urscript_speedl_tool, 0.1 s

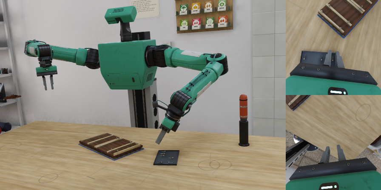R -553 255 1713, 1 100 0, -94 1 -33, 24. L 36 466 1296, -50 86 14, 28 0 96, 13. Base. Camera 528, -1 19 98, 100 8 0

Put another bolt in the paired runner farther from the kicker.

speedl(in_tool([0.000, 0.000, 0.000, 0.00, 0.00, 0.00]), a=5) # right
rq_move(198) # right
speedl(in_tool([-0.118, -0.057, 0.003, 0.16, 0.51, -0.22]), a=5) # left
rq_move(226) # left
set_base([0.000, 0.000, 0.00])
